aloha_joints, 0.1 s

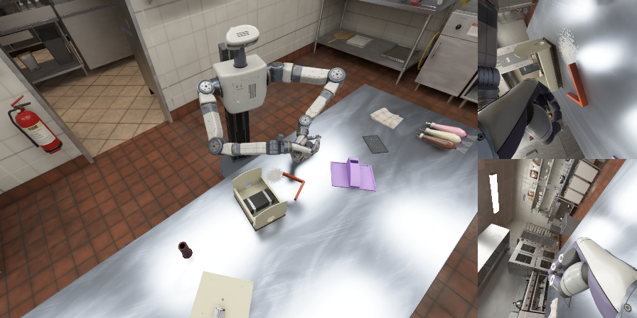R joints 55 8 -52 79 89 -21 67, 626 178 286, -19 96 22, 95 23 -20, 0, tips 17 33 122, 22 41 122, 5 34 118, -10 39 75, -21 38 73. L joints 91 54 -116 118 3 -26 10, 585 139 96, 88 6 -48, -1 99 11, 0, tips 18 -38 106, 19 -51 108, 7 -44 71, -10 -41 62, -21 -40 57. Torso joints 606. Base. Camera 1259 -408 1075, -64 18 -75, 34 94 -7
[1.587, 0.945, -2.027, 2.056, 0.052, -0.447, 0.168, 0.00, 0.018, -0.038, 0.106, 0.019, -0.051, 0.108, 0.007, -0.044, 0.071, -0.010, -0.041, 0.062, -0.021, -0.040, 0.057, 0.955, 0.147, -0.905, 1.379, 1.557, -0.362, 1.175, 0.00, 0.017, 0.033, 0.122, 0.022, 0.041, 0.122, 0.005, 0.034, 0.118, -0.010, 0.039, 0.075, -0.021, 0.038, 0.073, 0.606, 0.000, 0.000, 0.000]

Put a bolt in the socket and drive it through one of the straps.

[1.587, 0.945, -2.027, 2.057, 0.052, -0.448, 0.168, 0.00, 0.018, -0.039, 0.106, 0.019, -0.050, 0.107, 0.006, -0.044, 0.071, -0.010, -0.041, 0.062, -0.021, -0.040, 0.058, 0.954, 0.151, -0.909, 1.384, 1.550, -0.361, 1.182, 0.00, 0.021, 0.052, 0.115, 0.017, 0.029, 0.115, 0.005, 0.033, 0.117, -0.010, 0.041, 0.066, -0.020, 0.039, 0.060, 0.607, 0.000, 0.000, 0.000]
